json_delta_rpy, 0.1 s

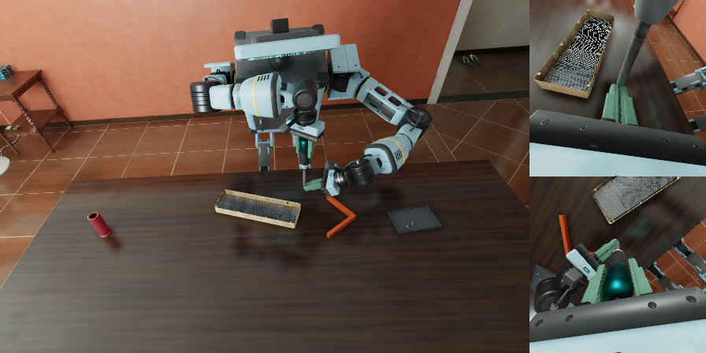R 461 60 239, 1 0 -100, -59 -81 -1, 34. L 465 73 73, -23 -83 -50, -96 27 0, 2. Base. Camera 1240 -22 887, -72 -5 -69, 0 100 -8

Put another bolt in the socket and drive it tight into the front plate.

{"right": {"rotation": {"roll": 0.0, "pitch": -0.1, "yaw": 7.4}, "grip": 0.18}, "left": {"grip": 0.00}}
